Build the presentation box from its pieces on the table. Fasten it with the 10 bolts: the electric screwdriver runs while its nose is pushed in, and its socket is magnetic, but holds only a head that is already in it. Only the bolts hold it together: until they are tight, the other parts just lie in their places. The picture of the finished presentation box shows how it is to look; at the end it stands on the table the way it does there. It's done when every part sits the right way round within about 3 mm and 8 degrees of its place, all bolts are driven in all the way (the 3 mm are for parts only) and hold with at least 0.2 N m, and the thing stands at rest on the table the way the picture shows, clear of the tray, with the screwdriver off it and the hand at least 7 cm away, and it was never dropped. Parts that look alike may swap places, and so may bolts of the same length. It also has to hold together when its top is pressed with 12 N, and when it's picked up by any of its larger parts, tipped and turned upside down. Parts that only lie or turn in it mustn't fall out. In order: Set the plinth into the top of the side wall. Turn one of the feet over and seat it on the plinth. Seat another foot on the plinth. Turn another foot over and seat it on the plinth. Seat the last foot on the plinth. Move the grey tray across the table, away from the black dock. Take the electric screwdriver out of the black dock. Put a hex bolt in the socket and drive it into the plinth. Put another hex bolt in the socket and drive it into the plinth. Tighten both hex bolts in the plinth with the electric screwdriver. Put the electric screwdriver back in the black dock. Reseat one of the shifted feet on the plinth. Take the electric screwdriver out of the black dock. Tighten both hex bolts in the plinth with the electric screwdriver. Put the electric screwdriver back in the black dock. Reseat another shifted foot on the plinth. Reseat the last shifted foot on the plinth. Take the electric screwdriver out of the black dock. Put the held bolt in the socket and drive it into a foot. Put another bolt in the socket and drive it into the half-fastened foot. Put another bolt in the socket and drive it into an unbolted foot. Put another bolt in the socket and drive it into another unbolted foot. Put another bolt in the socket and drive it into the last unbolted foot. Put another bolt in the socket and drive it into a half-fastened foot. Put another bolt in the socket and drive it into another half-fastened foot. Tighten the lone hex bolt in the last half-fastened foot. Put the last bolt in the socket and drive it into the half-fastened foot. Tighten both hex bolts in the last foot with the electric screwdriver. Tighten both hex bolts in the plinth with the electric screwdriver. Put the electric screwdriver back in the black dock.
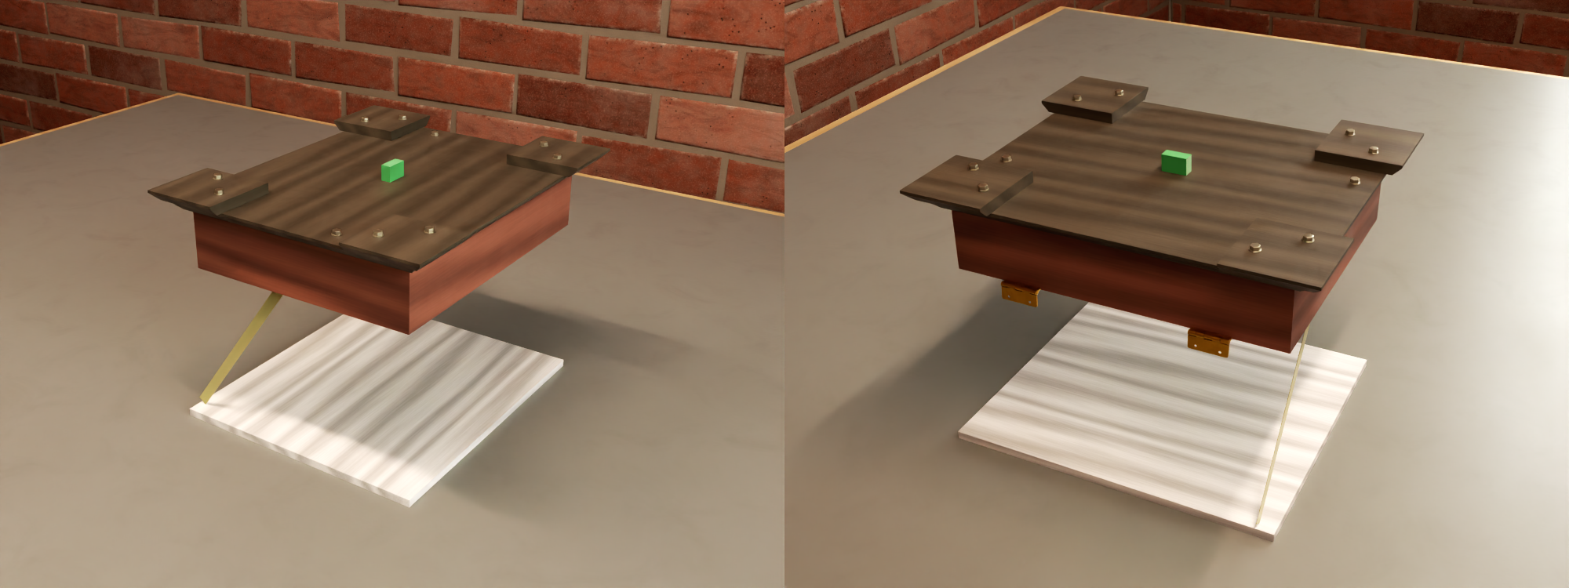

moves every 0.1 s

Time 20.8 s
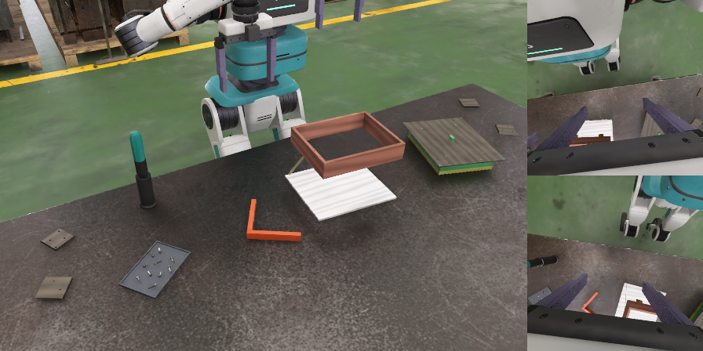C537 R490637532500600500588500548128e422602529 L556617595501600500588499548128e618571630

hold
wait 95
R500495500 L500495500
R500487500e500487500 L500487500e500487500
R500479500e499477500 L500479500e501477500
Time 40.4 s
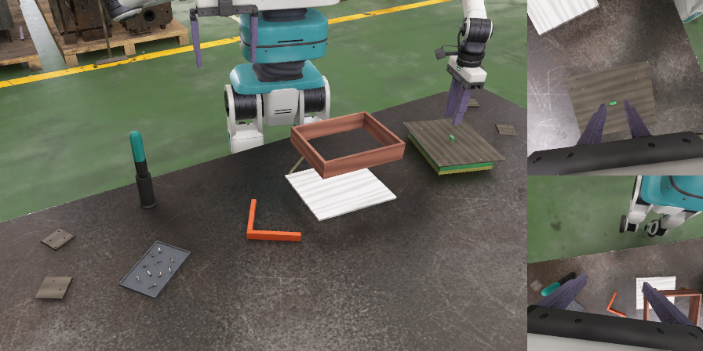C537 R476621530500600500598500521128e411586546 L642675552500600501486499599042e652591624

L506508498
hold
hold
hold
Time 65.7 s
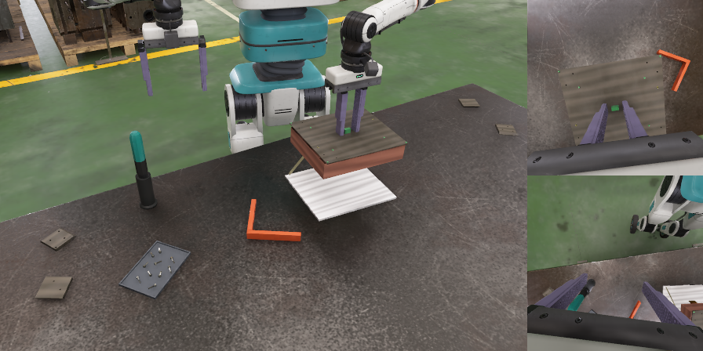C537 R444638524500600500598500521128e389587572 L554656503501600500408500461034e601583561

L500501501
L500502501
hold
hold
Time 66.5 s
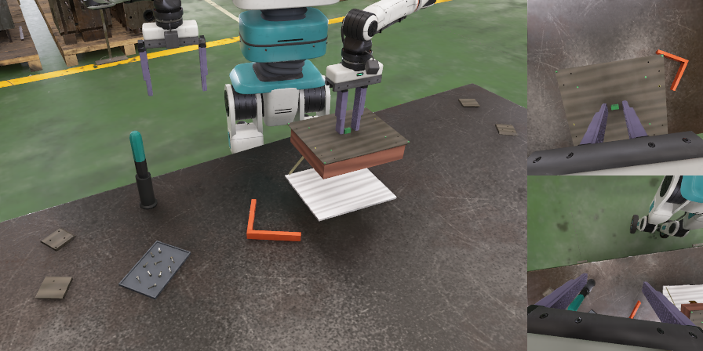C537 R444638524500600500598500521128e389587572 L553654504500600500408500461034e601582561

L500484501
L500488500
L500492500
hold
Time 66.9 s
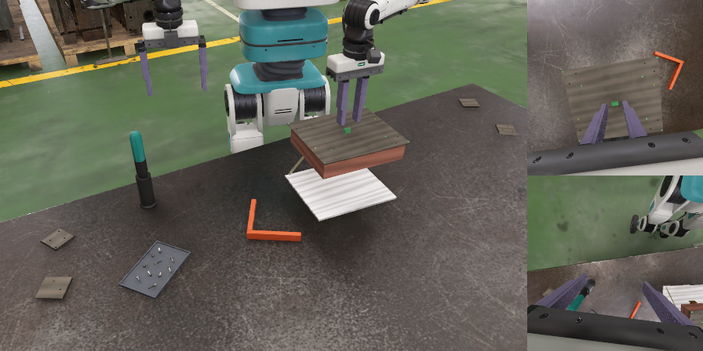C537 R444638524500600500598500521128e389587572 L553648504500600500408500461034e601580562

hold
hold
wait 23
L500503500
L501506500
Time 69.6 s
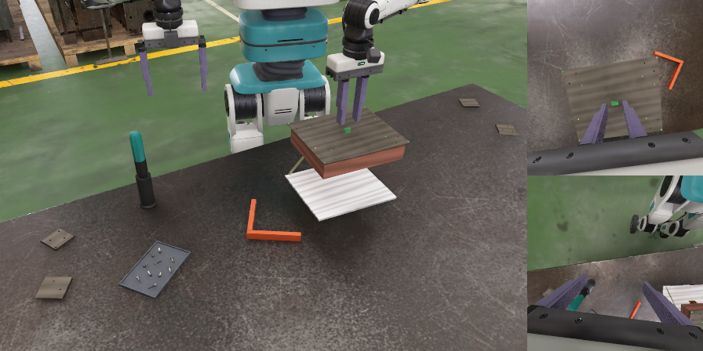C537 R444638524500600500598500521128e389587572 L553648504500600500408500461034e601580562

L501510500
L501512501
L500513501
L500513500
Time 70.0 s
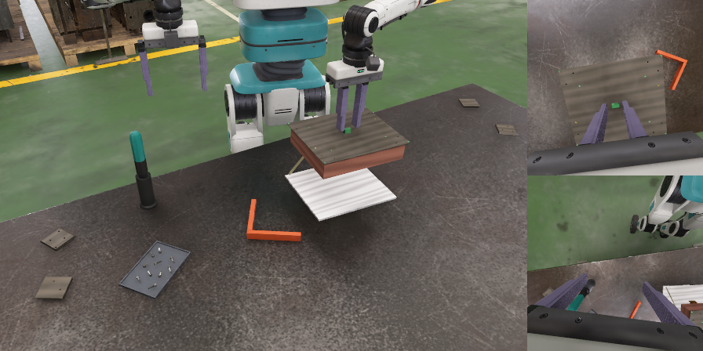C537 R444638524500600500598500521128e389587572 L554653504500600500408500461034e602582562

L500510500
L501507500
L500504500
L500503499
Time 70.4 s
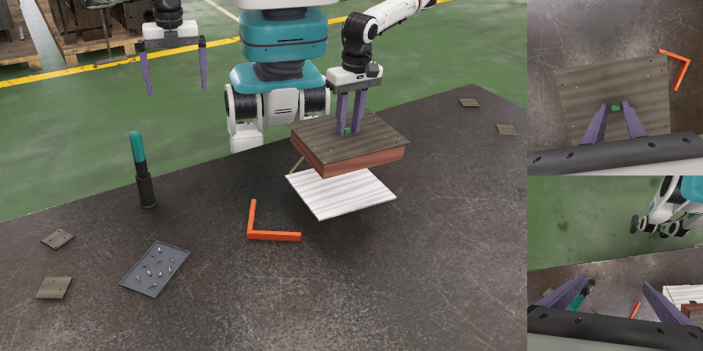C537 R444637524500600500598500521128e389587572 L554656504500600500408500461034e602584562

L500503499501500500500
hold
L500499500
L500494500
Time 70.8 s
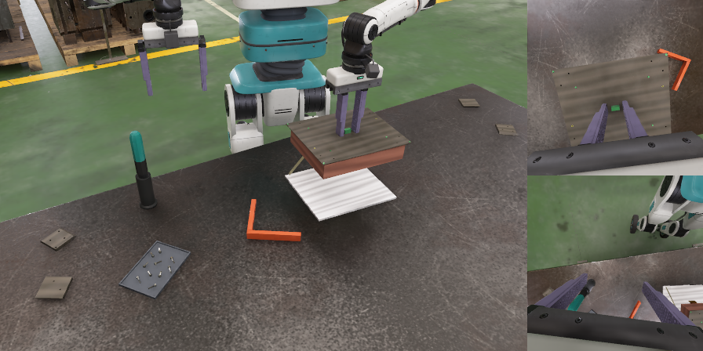C537 R444638524500600500598500521128e389587572 L554656504500600501408500461034e601584561

L500487500
L500482500
L500484500
L500490500
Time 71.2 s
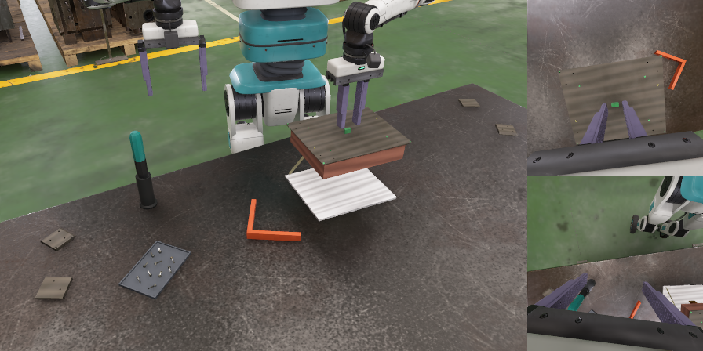C537 R444638524500600500598500521128e389587572 L554650504500600501408500461034e601581562

L500495500
hold
hold
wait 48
L500499500
